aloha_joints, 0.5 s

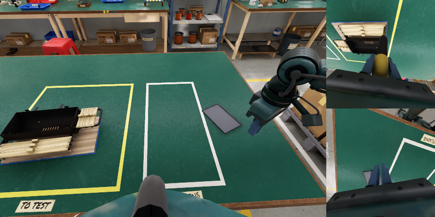R joints 89 70 -91 121 -91 88 -158, 379 -289 146, -1 1 -100, -50 87 1, 9. L joints 71 102 -66 102 99 -69 -9, 401 530 227, 44 -8 -90, 18 98 -1, 35. Torso joints 350. Base. Camera 111 -4 520, 70 -4 -71, -6 -100 0
[1.242, 1.773, -1.148, 1.787, 1.726, -1.199, -0.155, 0.32, 1.553, 1.214, -1.586, 2.111, -1.590, 1.545, -2.764, 0.08, 0.350, 0.000, 0.000, 0.000]

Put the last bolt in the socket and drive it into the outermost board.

[1.240, 1.762, -1.144, 1.771, 1.724, -1.204, -0.161, 0.00, 1.552, 1.215, -1.586, 2.111, -1.590, 1.544, -2.765, 0.08, 0.350, 0.000, 0.000, 0.000]
